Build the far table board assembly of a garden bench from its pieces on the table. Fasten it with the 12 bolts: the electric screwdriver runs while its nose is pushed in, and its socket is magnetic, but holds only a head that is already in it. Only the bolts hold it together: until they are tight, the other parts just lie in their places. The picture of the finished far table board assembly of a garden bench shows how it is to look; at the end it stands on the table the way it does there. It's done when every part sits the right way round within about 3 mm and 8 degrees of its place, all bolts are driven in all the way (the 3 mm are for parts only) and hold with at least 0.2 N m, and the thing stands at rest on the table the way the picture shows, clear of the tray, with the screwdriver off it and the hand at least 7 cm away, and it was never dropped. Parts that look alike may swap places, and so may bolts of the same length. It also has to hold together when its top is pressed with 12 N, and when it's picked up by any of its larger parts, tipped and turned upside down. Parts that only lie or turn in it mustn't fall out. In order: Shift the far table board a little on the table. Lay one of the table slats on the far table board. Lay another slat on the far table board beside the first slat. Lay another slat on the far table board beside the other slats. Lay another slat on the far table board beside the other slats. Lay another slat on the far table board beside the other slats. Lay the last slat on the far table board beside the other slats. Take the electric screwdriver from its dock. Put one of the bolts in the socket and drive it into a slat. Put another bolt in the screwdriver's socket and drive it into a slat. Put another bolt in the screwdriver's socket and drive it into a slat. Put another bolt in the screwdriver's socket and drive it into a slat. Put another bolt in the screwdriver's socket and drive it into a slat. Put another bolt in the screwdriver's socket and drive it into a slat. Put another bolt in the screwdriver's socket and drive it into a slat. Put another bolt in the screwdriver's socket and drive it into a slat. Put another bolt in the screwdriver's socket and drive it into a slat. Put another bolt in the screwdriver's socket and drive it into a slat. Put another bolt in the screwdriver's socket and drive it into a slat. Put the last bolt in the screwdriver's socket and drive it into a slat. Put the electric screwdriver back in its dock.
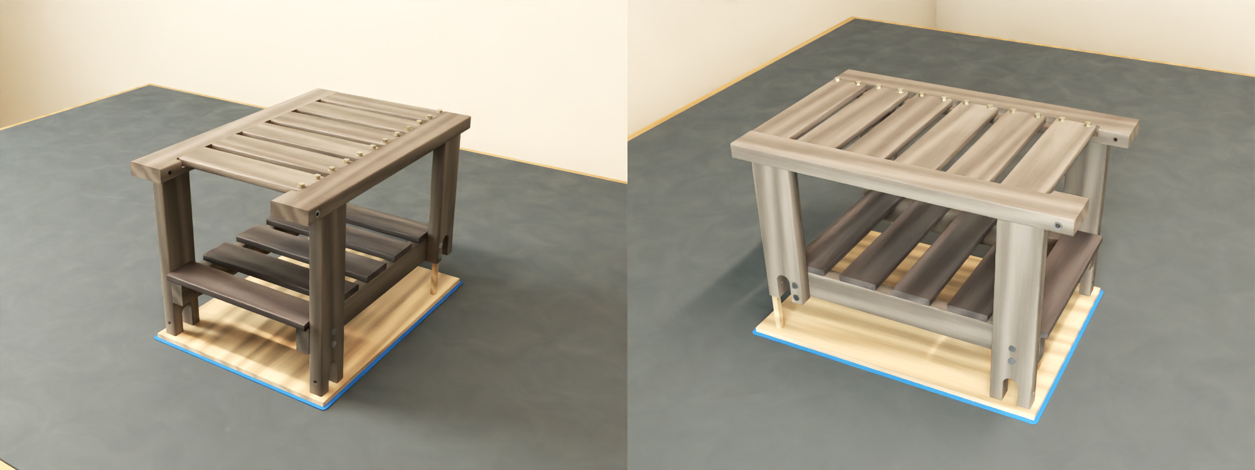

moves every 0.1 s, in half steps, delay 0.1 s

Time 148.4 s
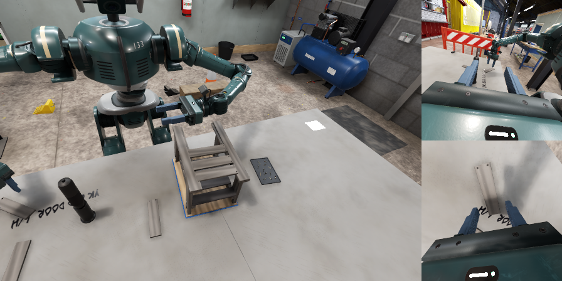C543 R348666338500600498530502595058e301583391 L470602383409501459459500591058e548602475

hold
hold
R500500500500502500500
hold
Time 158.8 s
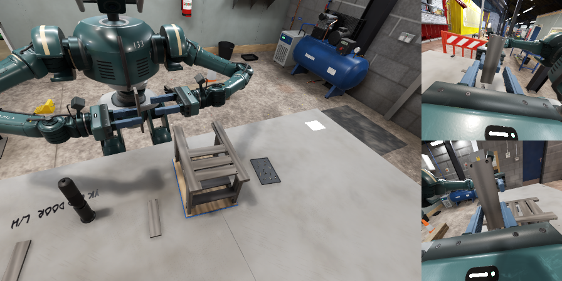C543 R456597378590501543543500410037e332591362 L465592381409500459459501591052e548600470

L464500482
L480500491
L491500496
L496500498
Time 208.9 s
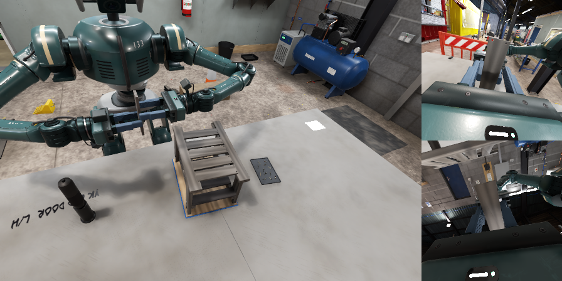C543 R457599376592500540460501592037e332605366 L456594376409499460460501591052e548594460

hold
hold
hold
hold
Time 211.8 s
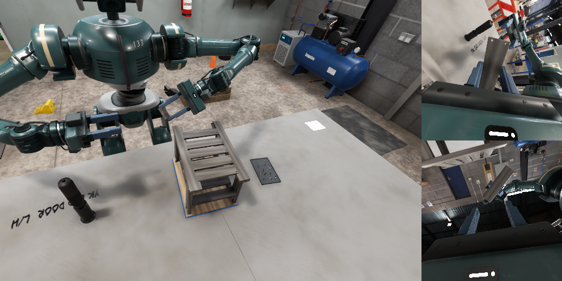C543 R443599369592500540460500592058e322602373 L474602391420546463441428537037e551570476

R498500499 L533526528573452489500e490452507
L535526529569446487500
R500500500 L537526530567442486500e493470501
L539526530565438483500e495484496
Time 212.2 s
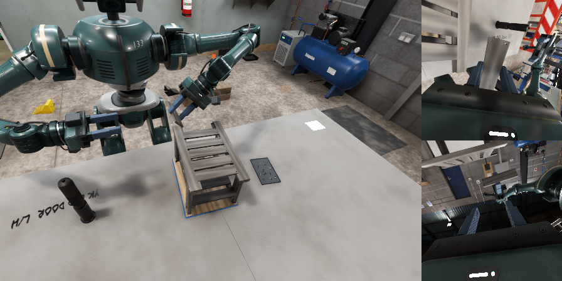C543 R443599369592500540460500592058e322602373 L481607397437571470434430472037e549560478

L539524530559434480500
L540522533554430478500e497484492
L540522533548428475500
L540524533542426475500e496488485
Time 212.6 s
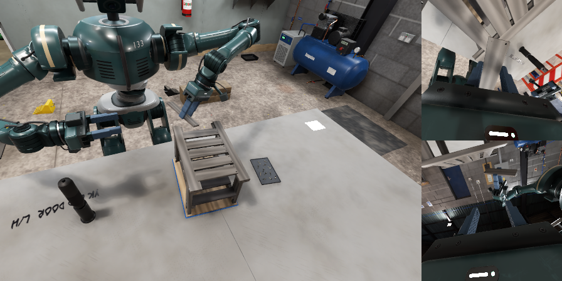C543 R443599369592500540460500592058e322602372 L488612403461590481456463418037e548556477

L539526530536424472500
L539528530531422470500e495490476
L535530529524430471500e498498475
L525538522514450478500
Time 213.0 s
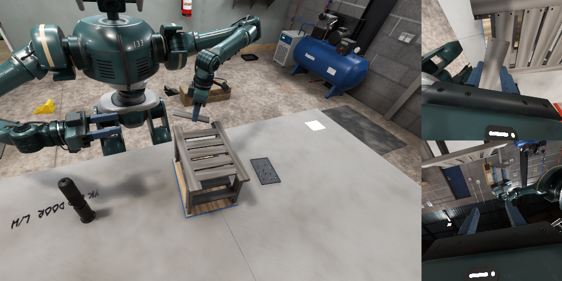C543 R443599369592500540460500592058e322602372 L497617409489599493506494400037e547554474

L515538515508474488500
L506522507504490495500
L502508501
L498504499
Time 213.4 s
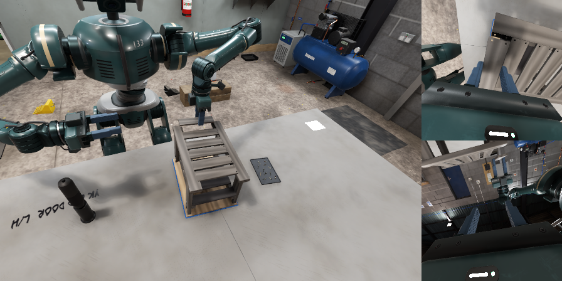C543 R443599369592500540460500592058e322602373 L500625412501600499530499405037e547554470

hold
hold
hold
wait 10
L500502500498500499509
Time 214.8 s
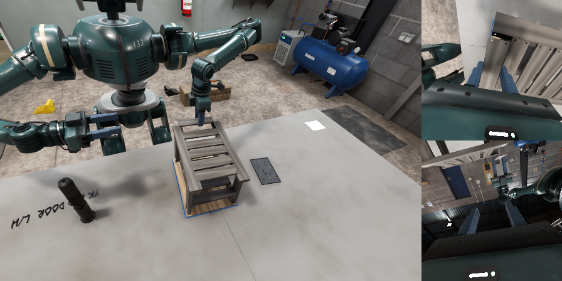C543 R443599369592500540460500592058e322602373 L500625412501600499530499405037e547554470

L505506504500500496500
L509510509502500490500e501506494
L509516509503500488500
L508518508502500490500e502510486
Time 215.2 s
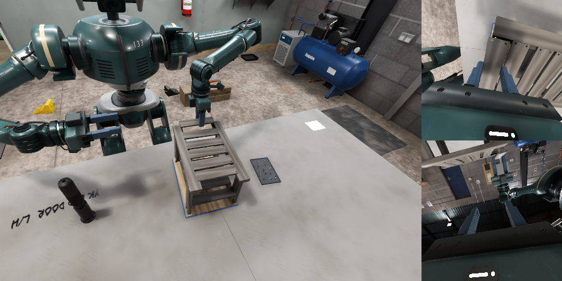C543 R443599369592500540460500592058e322602373 L501627413506600500530498405038e547555470

L504516506502500495500
L501512503
L498506499
L495502498
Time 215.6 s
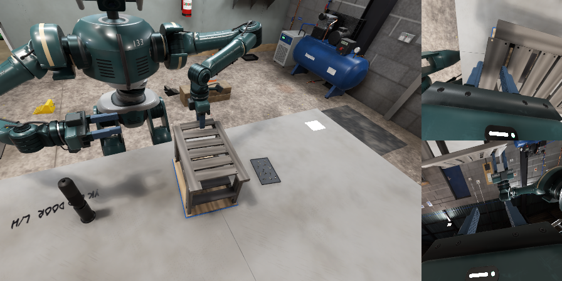C543 R443599369592500540460500592058e322602373 L502630414509600501530499405038e548556467

L495500496
L495502496499500502500
L495504496498500505509
L497506497496500509500
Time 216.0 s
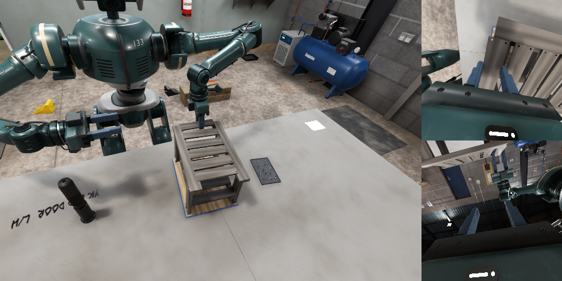C543 R443599369592500540460500592058e322602373 L501631413508600501530499405038e547556466

L501506498496498509500
L501506498498498510500
hold
L500502500499500502515
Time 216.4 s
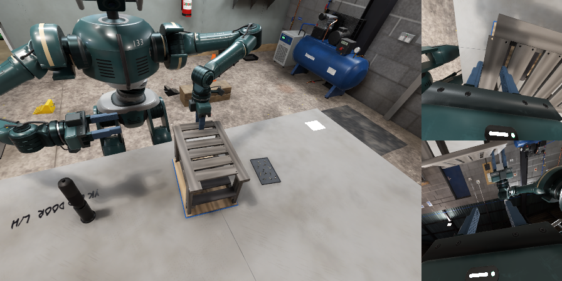C543 R443599369592500540460500592058e322602373 L501632413501600499530499405038e549559470

L500502500500500500504
hold
hold
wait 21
L500498500496500498500
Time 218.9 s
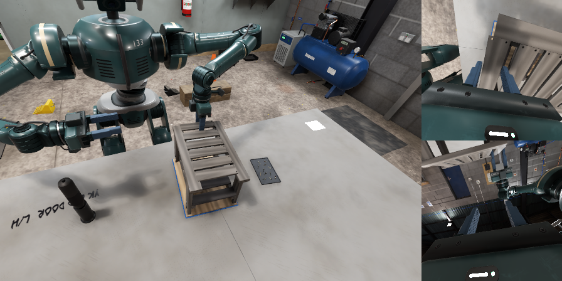C543 R443599369592500540460500592058e322602373 L501632413501600499530499405042e549559470

L497494501486502496500
L497490501478502495500e505524537
L500490500476500494500
L502494496480500496500
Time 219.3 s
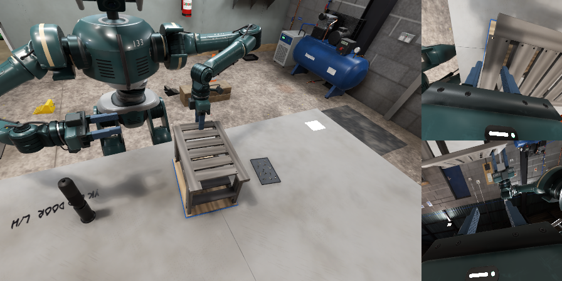C543 R443599369592500540460500592058e322602373 L501631413504599490529489405042e549562474

L502498490488500497500
L505502489
L505502489
L503500493
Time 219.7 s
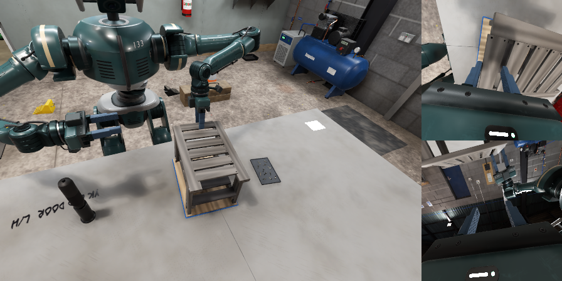C543 R443599369592500540460500592058e322602372 L501630412506598480529479407042e550564478

hold
hold
L499498502
hold
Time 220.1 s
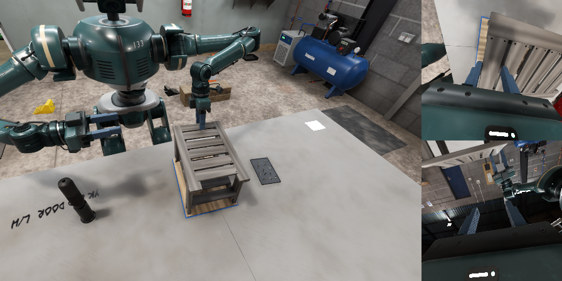C543 R443599369592500540460500592058e322602372 L502630411506598481529480407042e550564477

L499500502
hold
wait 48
R495502496497500501506 L500496500
R489506486492500503500 L500488500
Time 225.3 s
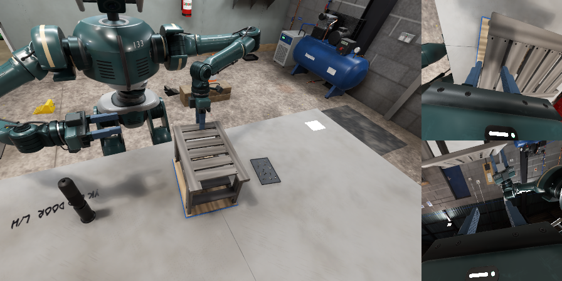C543 R443599369592500540460500592058e322602372 L502630411506598481529480407042e550564477

R479512473474498510500 L504474502
R470520465445494521500e491450491 L507456503
R463524460426488528500 L518444513505502502516
R461524454420482532500 L535434524514506504500
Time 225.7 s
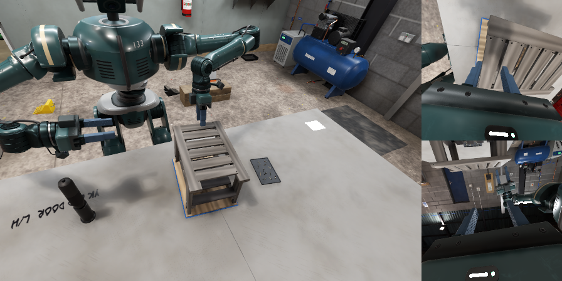C543 R438601364590516540458518589064e320597372 L502624411506598480529480407042e549563480

R459526453421474535500 L551432534518508504500
R458526453425466537500 L559436539520508504500
R456524452428460538500 L557448539518508504500
R456522452434454541500 L546462534514506504500
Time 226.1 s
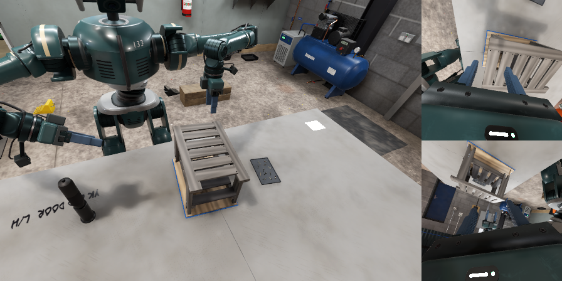C543 R429607354573560533434550557064e323588368 L512609418502600492525492404058e549564489

R456520452440450541500 L530476522508504501500
R454520451446446544500e543468471 L514490508
R454520451450442548500 L505498502e500496500
R454520451458438551500e549474474
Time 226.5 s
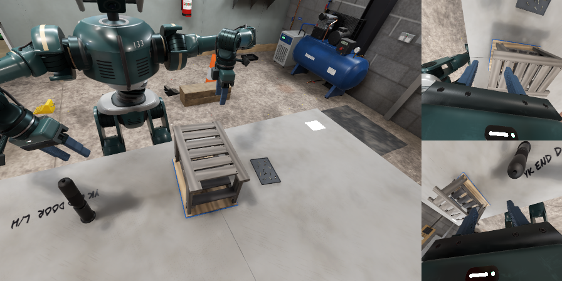C543 R419612344539590518408539504064e331582362 L519604423500600498522498402058e548567492

R461526461469446545500 L502500501
R471538472482464531500
R483532484490480517500
R494520495
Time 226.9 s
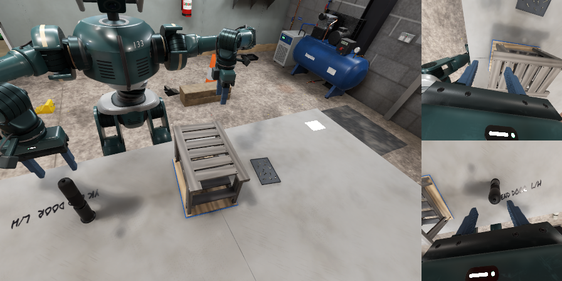C543 R410618335505600502408505462064e339579358 L520603423501600499522498402058e548567493

R500508500
hold
R500502500
R500502500
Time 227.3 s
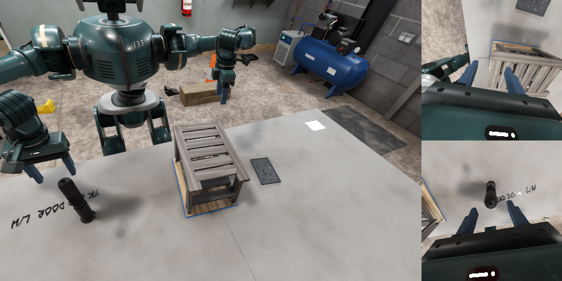C543 R409620334501600501409502459064e339580358 L520603423501600499522498402058e548567493

hold
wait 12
R500504500
R501516503
R501532507
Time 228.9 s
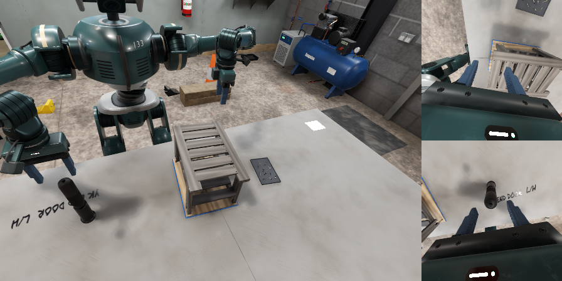C543 R410621334502600501409502459064e339580358 L520603423501600499522498402058e548567493

R501548507
R502560505
R501568503
R502566501
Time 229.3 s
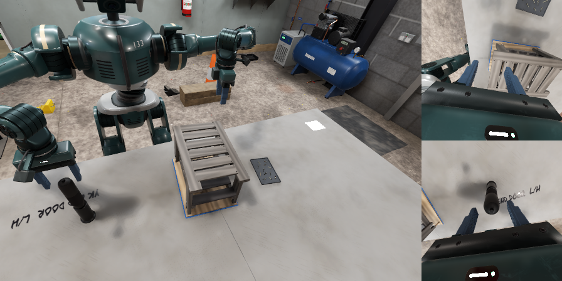C543 R410631335502600501409502459064e338584358 L520603423501600499522498402058e548567493

R501554503
R501540503
R500528500
R500518500
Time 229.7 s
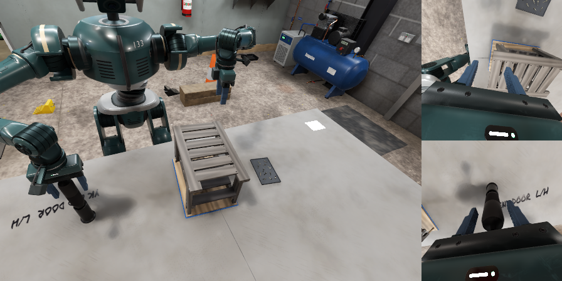C543 R410643336501600501409502459064e338589359 L520603423501600499522498402058e548567493

hold
R500502500
R500500500500500500460
R500500500500500500460
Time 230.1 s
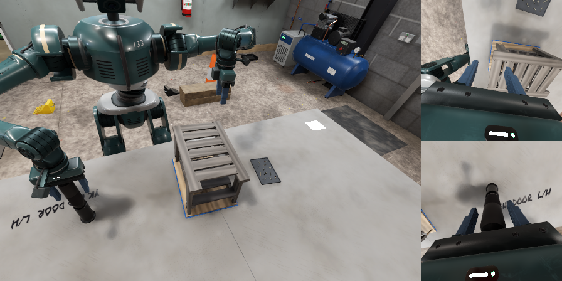C543 R410645336502600501409502459064e338590359 L520603423501600499522498402058e548567493

R500500500500500500460
R500500500500500500460
R500500500500500500460
R500500500500500500463
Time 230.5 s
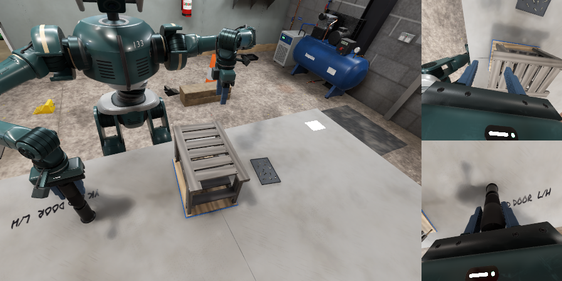C543 R410645336501600501409502459037e338590359 L520603423501600499522498402058e548567493

hold
hold
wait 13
R502494501
R502484501
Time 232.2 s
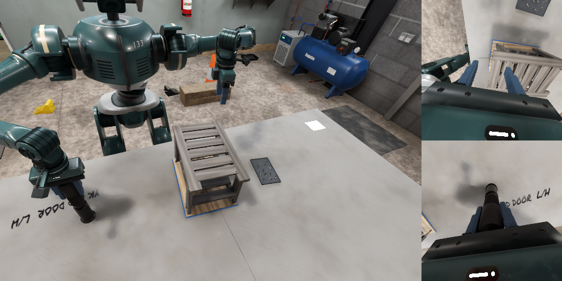C543 R410645336501600501409501459037e338589359 L520603423501600499522498402058e548567493

R500468500 L500500500
R497450501
R497436501
R499422497
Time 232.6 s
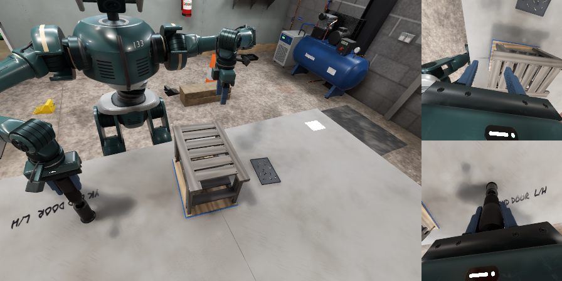C543 R410638336501600501409502459037e338587359 L520603423501600499522498402058e548567493

R502410496
R501404498e509458495
R509408509
R526418525e523452493
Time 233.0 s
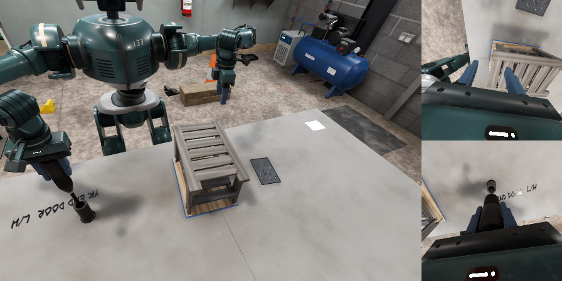C543 R410618336501600501409502459037e339580358 L520603423501600498522498402058e548566493

R541432540e530448491 Le498504499
R552436551e538440493
R554444555e542444495
R554452555e545446498
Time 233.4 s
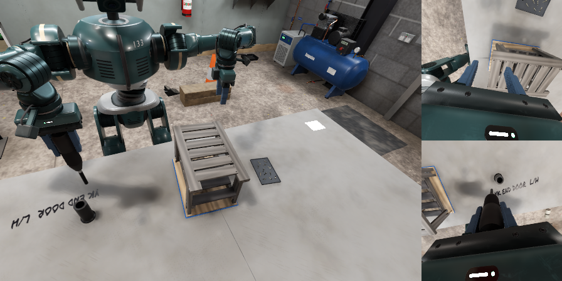C543 R419604345501600501409501459037e346568356 L520603423501600499522498402058e548566493

R559454555e551448499
R561456554
R563456554e561462501
R565452555e561446512
